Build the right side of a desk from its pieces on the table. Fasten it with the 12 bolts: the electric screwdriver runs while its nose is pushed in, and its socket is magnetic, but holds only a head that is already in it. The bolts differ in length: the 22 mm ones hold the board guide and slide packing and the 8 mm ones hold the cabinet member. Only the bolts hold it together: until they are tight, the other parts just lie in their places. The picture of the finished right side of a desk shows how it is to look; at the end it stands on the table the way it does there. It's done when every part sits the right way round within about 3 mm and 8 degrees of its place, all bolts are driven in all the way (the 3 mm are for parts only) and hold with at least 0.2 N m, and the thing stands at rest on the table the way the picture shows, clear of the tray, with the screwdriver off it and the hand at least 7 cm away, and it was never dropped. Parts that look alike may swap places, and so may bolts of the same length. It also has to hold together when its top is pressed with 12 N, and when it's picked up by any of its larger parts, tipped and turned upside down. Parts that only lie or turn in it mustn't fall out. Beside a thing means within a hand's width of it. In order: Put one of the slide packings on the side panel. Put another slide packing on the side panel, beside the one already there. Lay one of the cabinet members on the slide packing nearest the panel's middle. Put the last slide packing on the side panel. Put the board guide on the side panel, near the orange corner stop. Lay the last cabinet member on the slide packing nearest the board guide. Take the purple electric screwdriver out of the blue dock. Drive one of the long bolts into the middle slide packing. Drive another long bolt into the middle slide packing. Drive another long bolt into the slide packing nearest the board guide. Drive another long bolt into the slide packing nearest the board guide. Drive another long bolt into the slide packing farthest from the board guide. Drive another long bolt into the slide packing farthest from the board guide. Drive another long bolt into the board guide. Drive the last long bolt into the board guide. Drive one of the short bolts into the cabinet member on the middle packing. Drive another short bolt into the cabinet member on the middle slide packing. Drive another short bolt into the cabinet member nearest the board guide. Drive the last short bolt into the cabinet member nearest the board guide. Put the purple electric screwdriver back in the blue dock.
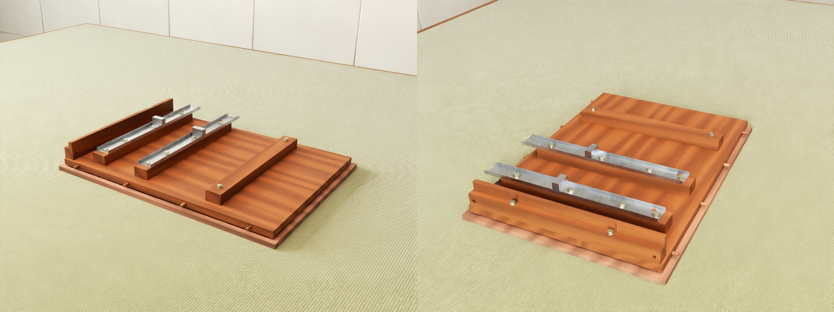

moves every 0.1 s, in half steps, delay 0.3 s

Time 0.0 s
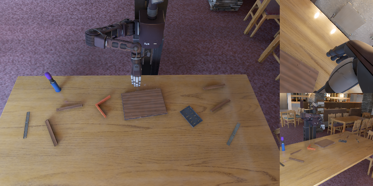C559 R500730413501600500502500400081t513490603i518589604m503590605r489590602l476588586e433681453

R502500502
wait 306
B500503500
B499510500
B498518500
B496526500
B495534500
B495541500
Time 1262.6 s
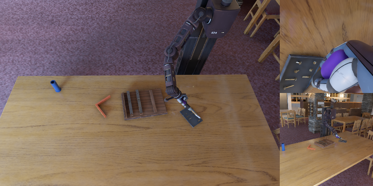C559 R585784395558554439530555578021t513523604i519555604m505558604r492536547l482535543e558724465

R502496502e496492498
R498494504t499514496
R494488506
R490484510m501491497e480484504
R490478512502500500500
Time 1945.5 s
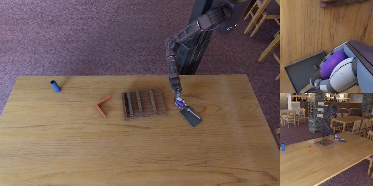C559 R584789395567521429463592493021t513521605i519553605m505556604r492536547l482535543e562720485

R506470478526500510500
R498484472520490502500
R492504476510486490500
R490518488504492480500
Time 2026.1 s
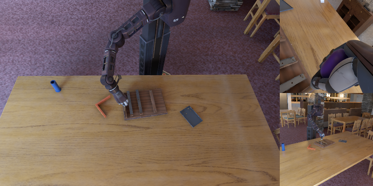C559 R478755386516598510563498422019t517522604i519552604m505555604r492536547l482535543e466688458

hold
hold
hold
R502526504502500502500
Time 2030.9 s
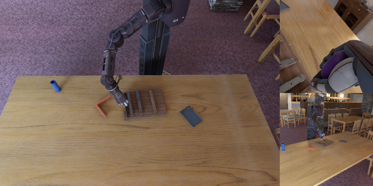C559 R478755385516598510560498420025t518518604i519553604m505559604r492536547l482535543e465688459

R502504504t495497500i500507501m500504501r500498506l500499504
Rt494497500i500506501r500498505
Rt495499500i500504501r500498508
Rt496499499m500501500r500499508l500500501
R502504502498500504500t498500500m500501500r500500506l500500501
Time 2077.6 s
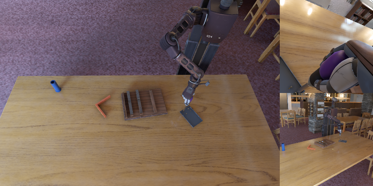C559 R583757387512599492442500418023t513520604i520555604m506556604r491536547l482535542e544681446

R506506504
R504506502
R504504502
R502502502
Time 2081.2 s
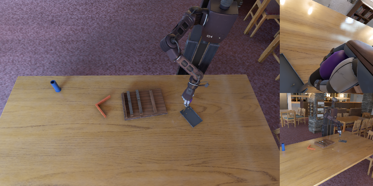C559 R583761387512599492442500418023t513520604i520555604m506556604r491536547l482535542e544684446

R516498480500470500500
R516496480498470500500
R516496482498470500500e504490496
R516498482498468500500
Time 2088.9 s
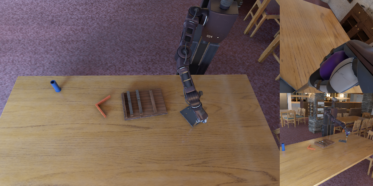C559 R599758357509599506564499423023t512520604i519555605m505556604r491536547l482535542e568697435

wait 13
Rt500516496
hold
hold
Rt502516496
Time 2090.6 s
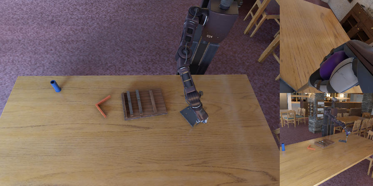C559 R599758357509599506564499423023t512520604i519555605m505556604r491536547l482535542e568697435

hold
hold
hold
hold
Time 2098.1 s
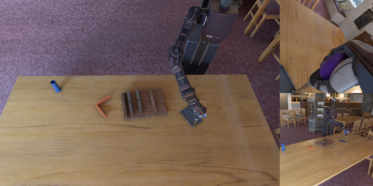C559 R597758366508599489587488452023t512520604i519554604m505556604r491536547l482535542e555701442

R500506532480466510500
R501508534478466510500
R501508534478466512500
R498508530480468512500e478502516
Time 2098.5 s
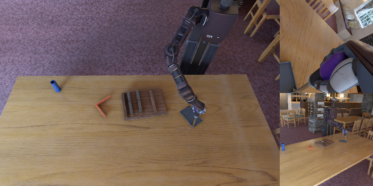C559 R597759371507597477596487475023t512520604i519554604m505556604r491536547l482535542e550703446

R500508528480468514500
R498510528480470514500
R500510528480472514500
R500510528480472516500t501516496
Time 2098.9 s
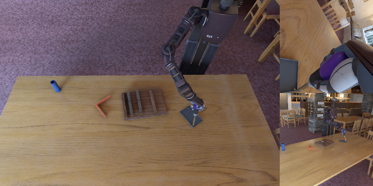C559 R596762377505593464600494498023t512520604i519555604m505556604r491536547l482535542e546704449

R500512530478470518500
R498514528478470518500
R496516528478472518500t500516496
R500514526478474520500e486492510
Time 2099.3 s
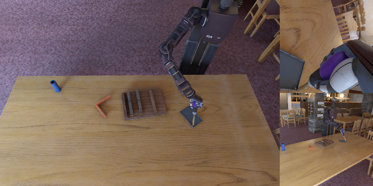C559 R596764381503588452598506518023t512520604i519555604m505556604r491536547l482535542e543704452

R500514526478474522500
R500514526478474522500
R498518528478476522500
R498522532478480520500
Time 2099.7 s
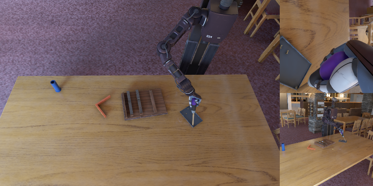C559 R595767386502580440591523533023t512520604i519555604m505556604r491536547l482535542e540704455

R501524534478484518500
R501524534480488514500t500515496
R498518532484490510500
R498514526488494506500
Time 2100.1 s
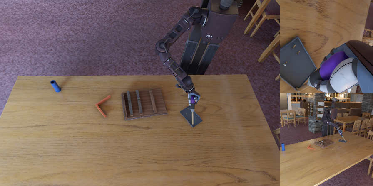C559 R594772391501570429582541541023t512520604i519555604m505556604r491536547l482535542e537704458

R500506514
R504502506
hold
hold
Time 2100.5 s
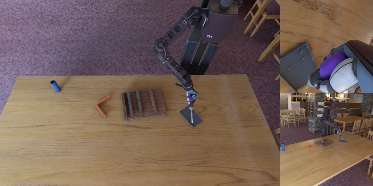C559 R594775396501564423578548541023t512520604i519555604m505556604r491536547l482535542e535705461

hold
R500498504498498500500
hold
hold
hold
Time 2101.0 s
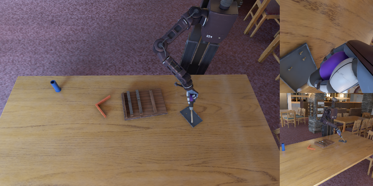C559 R594775396501564423577548541023t512520604i519555604m505556604r491536547l482535542e535706461

R500498500
hold
hold
hold
hold
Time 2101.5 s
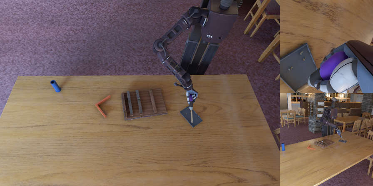C559 R593775396501563423577548541023t512520604i519555604m505556604r491536547l482535542e535706462

hold
hold
hold
hold
hold
Ri499492498
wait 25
Rt499515496
hold
Rt500515496
hold
hold
hold
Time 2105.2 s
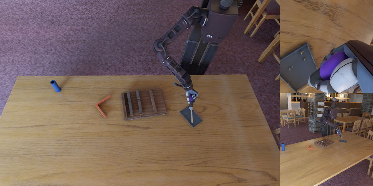C559 R593775396501564423577548541023t511520604i519555605m505556604r491536547l482535542e535706462

hold
Rt501515496
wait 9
Rt502515496
Ri499491497
hold
Rt501515496
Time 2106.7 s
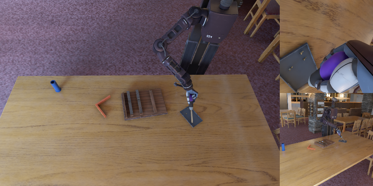C559 R593775396501564423577548541023t512520604i519555605m505556604r491536547l482535542e535706462

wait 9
R502500502m501493498
R506502500500502502500
R506504498
R506506496498500502500
R504508496
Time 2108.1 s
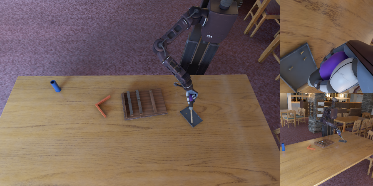C559 R593775396501564423577549541023t512520604i519555604m506556604r491536547l482535542e535706461

R502508496
R500506496
R502504496
R502500494
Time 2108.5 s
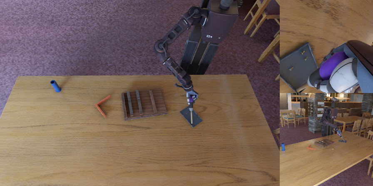C559 R594777395500563422577549541023t512520604i520555604m506556605r491536547l482535542e536707461

R504498494
R504498494
R506498496m499493497
R506498496
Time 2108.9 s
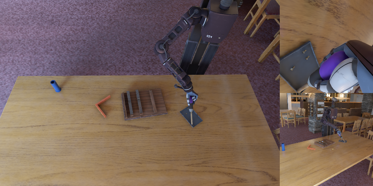C559 R594778393500563422577549541023t512520604i520555604m506556604r491536547l482535542e537707460

R506498496
hold
R504498498
R504498498
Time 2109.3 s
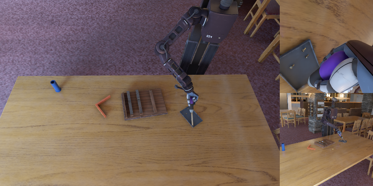C559 R595778392500563422577549541023t512520604i520555604m506556604r491536547l482535542e538707459

R506498496
hold
R502498502
hold
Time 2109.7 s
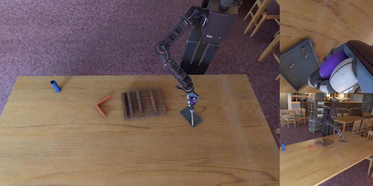C559 R595778392500563422577549541023t512520604i519555604m505556604r491536547l482535542e539708458

hold
hold
hold
R502498500
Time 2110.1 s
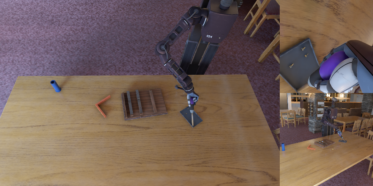C559 R595778392500563422577549541023t512520604i519555604m505556604r491536547l482535542e538708458

Rt502515496
hold
R504500502498502500500
R504502500t501515496
R502502498
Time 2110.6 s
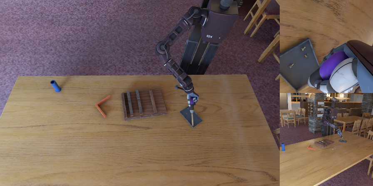C559 R595778392500563422577549541023t512520604i519555604m505556604r491536547l482535542e538708458

R502502496
R508510502494504504500
R514518508486506508500
R512526514478502512500
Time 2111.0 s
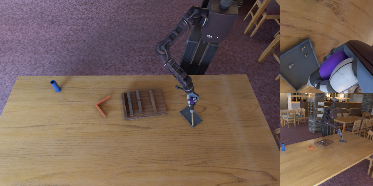C559 R595778392500562422577550539023t513520604i520555604m505556604r491536547l482535542e539708458

R500530514474492512500
R486524508480482512500
R478512498490474514500
R482492486506476516500
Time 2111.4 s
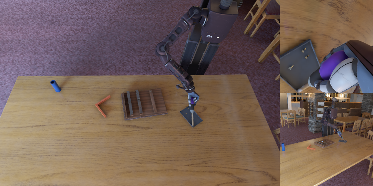C559 R597781394495554416575557533023t513520604i519555604m505556604r491536547l482535542e539714463

R490476478518482518500m500494498
R504470478522494518500e521434442
R516474484518502518500
R522492494506508516500
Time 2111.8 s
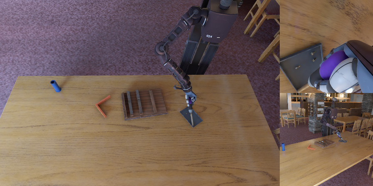C559 R593782393504553415562565543023t513520604i519555604m505556604r491536547l482535542e539707458

R522510504492510514500t500515496
R514524512480504512500
R502532514474494512500
R486524508480482512500
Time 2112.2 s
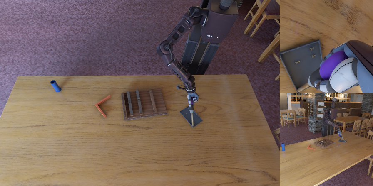C559 R595779392496558419557568546023t513520604i519555604m506556604r491536547l482535542e542704452

R476510500490474514500
R478490488506474516500
R488476480518480516500
R506468482522492518500
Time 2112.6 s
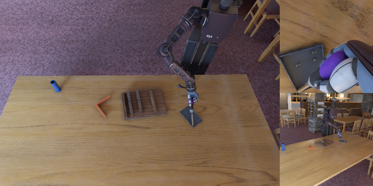C559 R594784394499546411547578540023t512520604i519555604m506556604r491536547l482535542e541708456

R520474486518504518500
R526494496506510516500t501515496e536488469
R526510506492512514500
R514524512482504512500
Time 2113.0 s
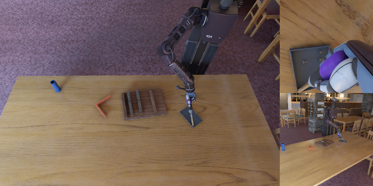C559 R593780392501555417536578552023t512520604i519555604m506556604r491536547l482535542e545698448

R500530514476494512500
R482524508480480512500
R476510502490474514500
R480490490506474516500
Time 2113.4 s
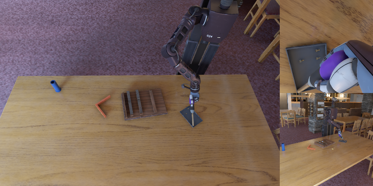C559 R596782393492550414531583545023t512520604i519555604m506556604r491536547l482535542e548702447

R490474482518480518500e516448470
R506468480522492518500
R520476486518504516500e538476467
R526492496506510514500
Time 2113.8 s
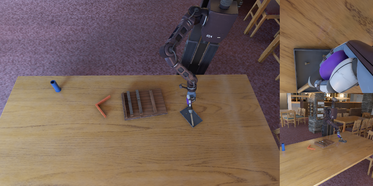C559 R592782393502546411516587546023t512520604i519555604m506556604r491536547l482535542e547698446

R524510506492510514500
R512524512480502514500
R500532514474492512500
R486524510480482512500
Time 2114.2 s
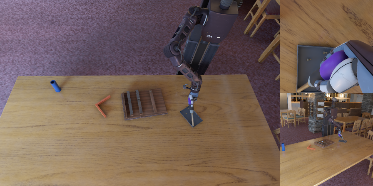C559 R595779392495554416509584553023t512520604i519555604m506556604r491536547l482535542e553696442

R480508500492476514500
R482490490506476516500t502515496e494476496
R490474482518480518500e504466488
R504470480522492518500
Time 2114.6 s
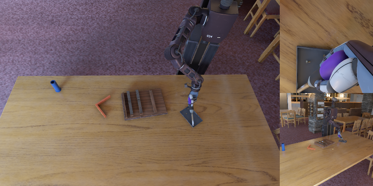C559 R594783394496541409499591541023t512520604i519555604m506556604r491536547l482535542e552701444

R518476484518502516500t501515496
R526492496506510514500
R524508506492510514500
R514524512480504512500
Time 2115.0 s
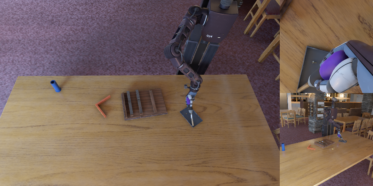C559 R593779392500550414484585550023t513520604i519555604m506556604r491536547l482535542e555695440

R500532514474492512500e504548510
R488526510480482512500e484542520
R478512502490474514500e470524522
R482488490506476516500e476498512
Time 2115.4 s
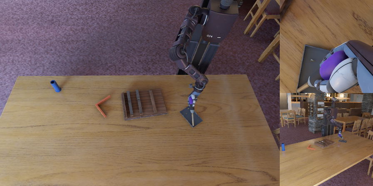C559 R596781393493545411479587545023t512520604i519555604m506556604r491536547l482535542e560700440

R490474482518480518500
R506468480522492518500
R518476484518502516500
R518486490512506510500
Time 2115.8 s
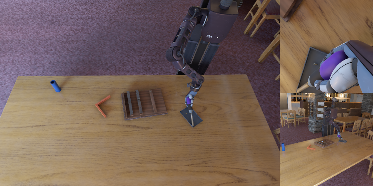C559 R592782393502541409465586538023t512520604i519555604m506556604r491536547l482535542e556701442

hold
hold
hold
hold
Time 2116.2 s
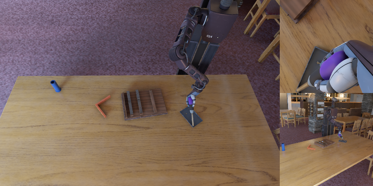C559 R594778391498551414458578547023t512520604i519555604m506556604r491536547l482535542e560698438

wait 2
R502500500
R502498502
R504494506500500502500
R504492512
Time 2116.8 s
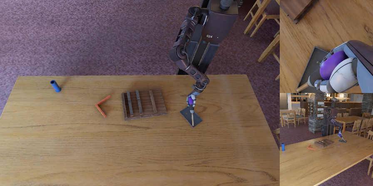C559 R594778391498551414458578547023t512520604i519555604m506556604r491536547l482535542e560698438

R502488516
R496486516
R492486514
R490486510502500502500t503515496
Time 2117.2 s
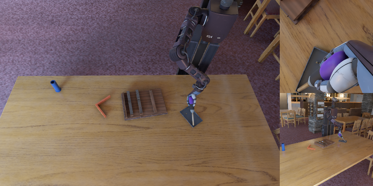C559 R595777392498551414458577547023t512520604i519555604m506557604r491536547l482535542e560697438

R486488506
R484492502
R486496502
R492496502
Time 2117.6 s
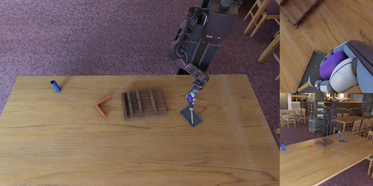C559 R592775394498552414457577548023t512520604i519555604m506557604r491536547l482535542e557695439

hold
hold
hold
hold
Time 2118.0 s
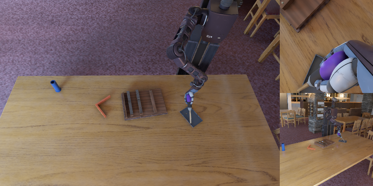C559 R590774394497552415457577548023t512520604i519555604m506557604r491536547l482535542e556694440

hold
hold
hold
hold
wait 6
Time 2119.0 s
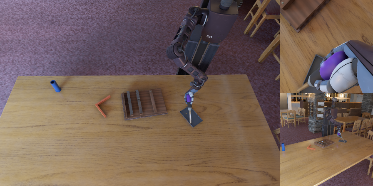C559 R590774394497552415457577548023t512520604i519555604m506557604r491536547l482535542e556694440

Rt503515496
hold
hold
hold
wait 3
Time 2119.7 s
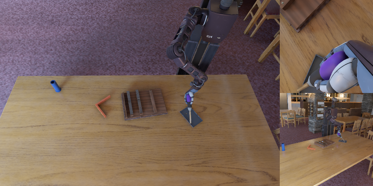C559 R590774394497552415457577548023t512520604i519555604m506556604r491536547l482535542e556694440

hold
hold
hold
hold
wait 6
